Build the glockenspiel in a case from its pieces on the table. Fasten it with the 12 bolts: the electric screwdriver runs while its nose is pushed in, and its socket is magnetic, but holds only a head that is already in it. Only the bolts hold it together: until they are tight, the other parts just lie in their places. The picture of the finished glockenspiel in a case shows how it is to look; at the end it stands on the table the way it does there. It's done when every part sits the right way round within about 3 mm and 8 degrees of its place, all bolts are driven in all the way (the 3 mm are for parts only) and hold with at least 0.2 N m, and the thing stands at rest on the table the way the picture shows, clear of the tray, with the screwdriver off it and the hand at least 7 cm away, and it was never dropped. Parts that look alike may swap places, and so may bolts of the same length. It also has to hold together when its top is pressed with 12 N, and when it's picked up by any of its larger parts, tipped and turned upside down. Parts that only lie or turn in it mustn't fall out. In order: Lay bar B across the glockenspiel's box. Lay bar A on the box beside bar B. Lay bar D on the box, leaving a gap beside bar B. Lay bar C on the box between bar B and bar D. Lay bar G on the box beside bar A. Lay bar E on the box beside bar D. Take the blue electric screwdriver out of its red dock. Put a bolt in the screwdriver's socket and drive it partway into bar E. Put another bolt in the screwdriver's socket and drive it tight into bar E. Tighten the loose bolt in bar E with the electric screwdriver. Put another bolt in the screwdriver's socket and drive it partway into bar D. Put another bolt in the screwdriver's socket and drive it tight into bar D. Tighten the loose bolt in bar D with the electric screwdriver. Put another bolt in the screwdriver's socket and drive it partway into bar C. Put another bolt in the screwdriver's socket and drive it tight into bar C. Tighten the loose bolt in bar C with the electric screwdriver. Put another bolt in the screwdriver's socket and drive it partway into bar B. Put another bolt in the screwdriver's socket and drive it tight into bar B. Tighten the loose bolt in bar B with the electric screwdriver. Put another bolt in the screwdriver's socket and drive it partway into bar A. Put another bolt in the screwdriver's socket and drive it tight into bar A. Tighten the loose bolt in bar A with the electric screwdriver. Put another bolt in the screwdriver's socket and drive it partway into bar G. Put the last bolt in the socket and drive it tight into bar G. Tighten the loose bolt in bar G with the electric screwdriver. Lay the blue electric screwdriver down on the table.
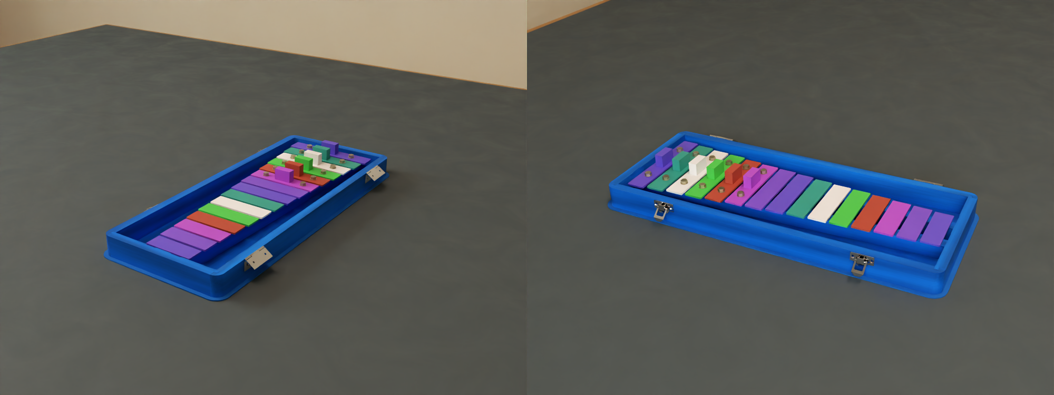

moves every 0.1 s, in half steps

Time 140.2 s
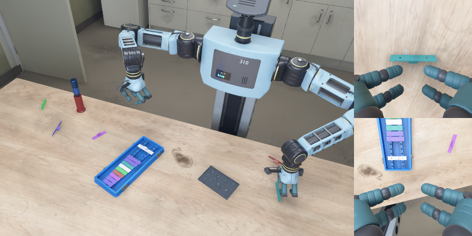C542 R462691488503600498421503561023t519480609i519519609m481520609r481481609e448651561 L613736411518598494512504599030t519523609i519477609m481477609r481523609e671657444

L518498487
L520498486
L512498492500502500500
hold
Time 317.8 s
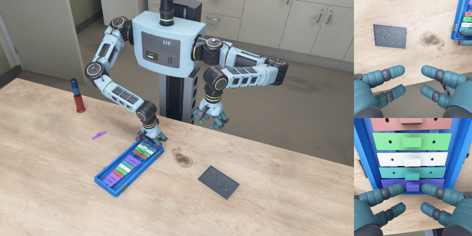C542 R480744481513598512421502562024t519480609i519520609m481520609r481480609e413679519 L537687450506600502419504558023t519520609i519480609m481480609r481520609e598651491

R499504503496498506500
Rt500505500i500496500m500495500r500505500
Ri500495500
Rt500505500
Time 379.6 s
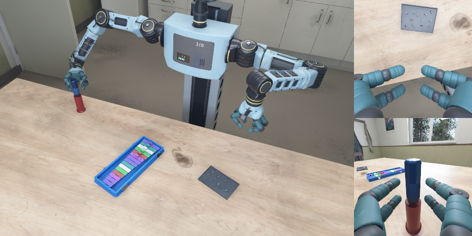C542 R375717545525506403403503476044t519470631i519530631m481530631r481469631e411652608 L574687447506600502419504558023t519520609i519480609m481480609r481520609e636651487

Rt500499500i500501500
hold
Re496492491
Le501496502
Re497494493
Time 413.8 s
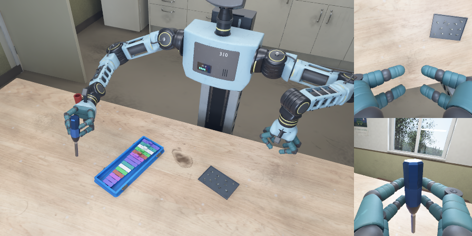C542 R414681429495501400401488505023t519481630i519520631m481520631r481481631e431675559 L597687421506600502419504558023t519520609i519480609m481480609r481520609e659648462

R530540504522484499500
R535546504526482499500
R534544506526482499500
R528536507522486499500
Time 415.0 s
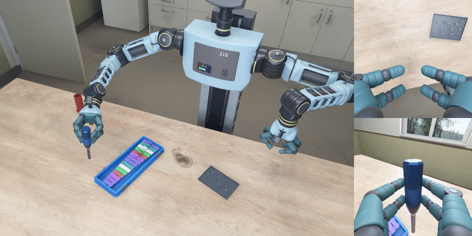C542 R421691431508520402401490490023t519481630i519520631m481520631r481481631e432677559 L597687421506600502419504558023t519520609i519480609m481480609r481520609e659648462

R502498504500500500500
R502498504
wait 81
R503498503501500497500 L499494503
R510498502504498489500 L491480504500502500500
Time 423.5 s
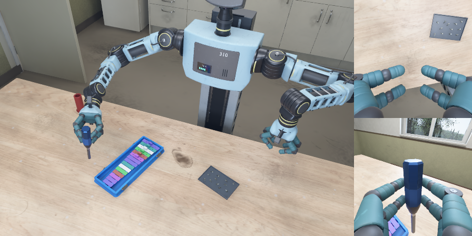C542 R421691431508520402401490490023t519481630i519520631m481520631r481481631e432678559 L597687421506600502419504558023t519520609i519480609m481480609r481520609e658648462

R517500503508496479500 L474478505500504500500t500495500i500505500m500505500r500495500
R524502504511496471500 L440496508500510500500
R528504505513496466500 L412520510500514500500t500495500i500505500r500495500
R532504503515494460500 L392536510500518500500t500495500i500505500m500505500r500495500
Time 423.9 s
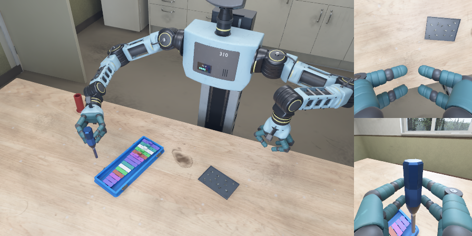C542 R425692431513524404401505488023t519481630i519520631m481520631r481481631e432677559 L589686422507600502421504562014t519515609i519485609m481484609r481515609e653651456

R534504502516494458500 L384542511500520500500t500496500i500505500m500505500r500495500
R535506504515494456500 L382546512499520503500t500499500i500501500m500501500r500499500
R536504506515494456500 L383548514499520503500t500498498i500503498m500503498r500497498
R536504506517492455500 L385548513499518503500t500496498i500505497m500505497r500494497
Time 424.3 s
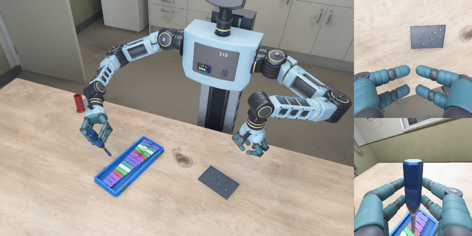C542 R431693432523528407406531486023t519481630i519520631m481520631r481481631e432677558 L569693423507600501429504570007t519511609i519488609m481488608r481512609e639657443

R537504505517492455500 L398550512499516503500t500495497i500507496m500506496r500493496
R537506505517492455500 L425550510498512501500
R537508505515494456500 L455544507t500502502i500497503m500498503r500503503
R536506506515494456500 L480528505499504503500i500496503r500504503
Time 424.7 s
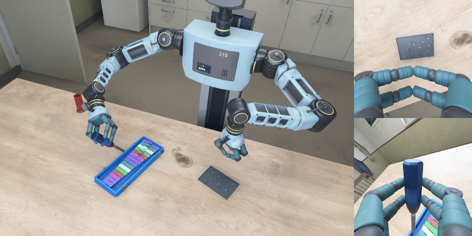C542 R438694433534529411418555487023t519481630i519520631m481520631r481481631e432678556 L555702424507600501434504575000t519508607i519493606m481492606r481507606e627663438

R537506505515494456500 L495514504499502503500t500503502
R537506503517494455500
R537506503517494455500
R535506504517494455500
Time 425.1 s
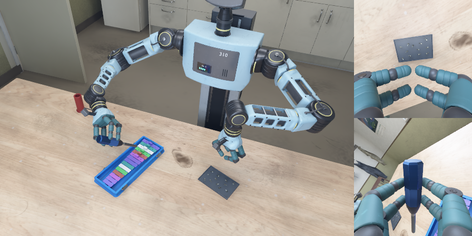C542 R444695433544527415435576490023t519481630i519520631m481520631r481481631e433680554 L554703424506600500435504576005t519511609i519490609m481490609r481510609e626664438

R537506505515492456500
R536508506515492456500 L503498501
R536508506515494456500
R535506504517494455500
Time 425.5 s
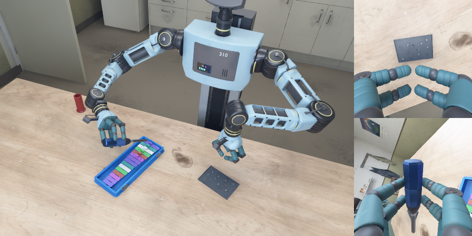C542 R451695434554522419457590495023t519481630i519520631m481520631r481481630e435683552 L554703424506600500435504576005t519511609i519490609m481490609r481510609e626664438

R537508503517494455500
R537508503517494455500
R537508505515492456500
R537506505515494456500
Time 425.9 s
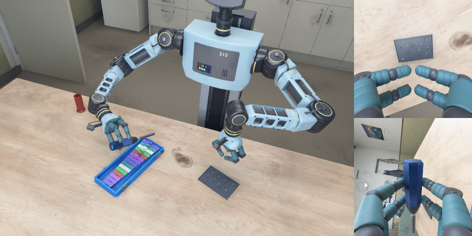C542 R457696435562514423482598503023t519481630i519520631m481520631r481481630e437687550 L554703424506600500435504576005t519511609i519490609m481490609r481510609e626663438

R537506505515494456500
R537506505517494455500
R537508503518492457500
R535508504516494458500
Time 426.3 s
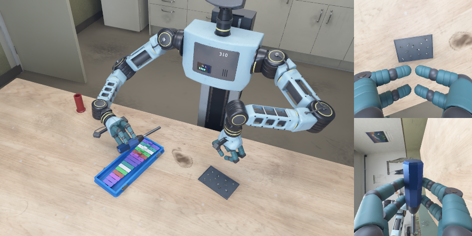C542 R463696435567505426507599513023t519481630i519520631m481520631r481481630e439690549 L554703424506600500435504576005t519511609i519490609m481490609r481510609e626663438

R532506503513494461500
R528506505511496466500
R521504503510496473500e507508492
hold
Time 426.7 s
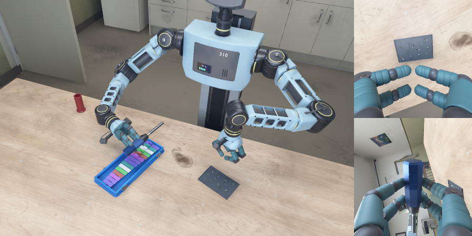C542 R467697436569496428526594520023t519481630i519520631m481520631r481481630e441693548 L554703424506600500435504576005t519511609i519490609m481490609r481510609e626663438

hold
hold
hold
hold
hold
hold
hold
hold
hold
hold
hold
hold
hold
hold
hold
hold
hold
hold
hold
hold
hold
hold
hold
hold
hold
hold
hold
hold
hold
hold
hold
Rr500537478
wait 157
Rm500463477
hold
hold
hold
hold
hold
hold
hold
hold
hold
hold
hold
hold
hold
hold
hold
hold
hold
hold
hold
hold
hold
hold
hold
hold
hold
hold
hold
hold
hold
hold
hold
Ri500461476
hold
hold
hold
hold
hold
hold
hold
hold
hold
hold
Rr500536479
hold
hold
hold
hold
hold
hold
hold
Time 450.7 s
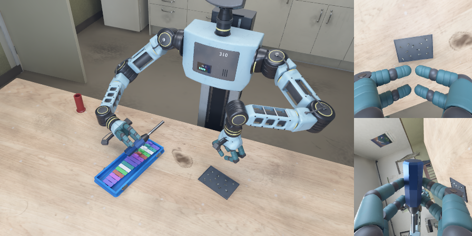C542 R467697436569495428529593521023t519481630i519520631m481520631r481481630e441693548 L554703424506600500435504576005t519511609i519490609m481490609r481510609e626663438

R503496503e520522495
Re540542491
Re557556485
Re569560477
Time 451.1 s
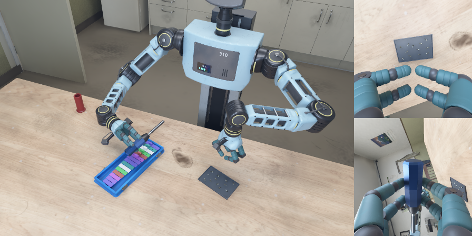C542 R468697436570495428529593521023t519481630i519520631m481520631r481481630e446698547 L554703424506600500435504576005t519511609i519490609m481490609r481510609e626663438

Re576560469
R500500500e576554465
Le499494498
hold
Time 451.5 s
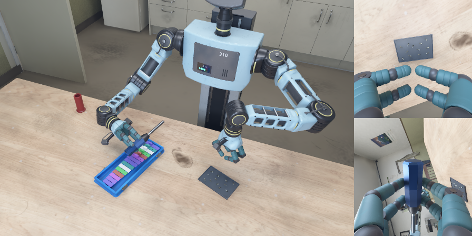C542 R468697436570495428529593521023t519481630i519520631m481520631r481481630e458707543 L554703424506600500435504576005t519511609i519490609m481490609r481510609e626663438

hold
hold
hold
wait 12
L501500502
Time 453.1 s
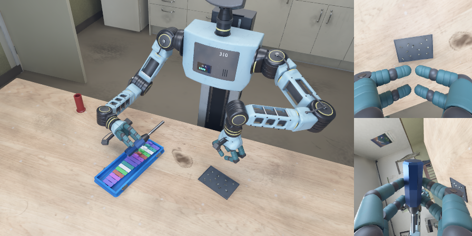C542 R468697435569495428529593521023t519481630i519520631m481520631r481481630e459707542 L554703424506600500435504576005t519511609i519490609m481490609r481510609e627663438

L502506499500490500500
L503514497502476499500
L504542494503450497500
L506574489505424496500
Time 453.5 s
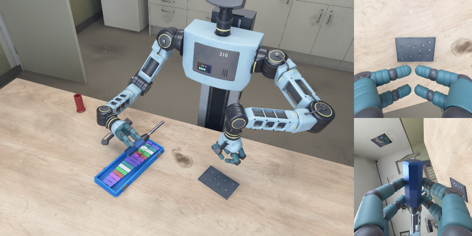C542 R468697436569495428529593521023t519481630i519520631m481520631r481481630e459707542 L554708424507600503423504563005t519511609i519490609m481490609r481510609e626664438

L508602488506406495500
L510616484507396497500
L510620482508392498500
L511620482508392498500
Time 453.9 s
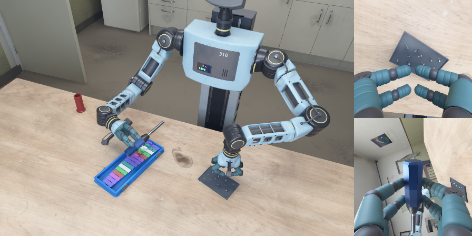C542 R468697435569495428529593521023t519481630i519520631m481520631r481481630e459707542 L556726422505599512401504510005t519511609i519490609m481489609r481510609e626671440

L510606484506410499500
L508586490503432501500
L505556496501460502500
L502530499499480503500
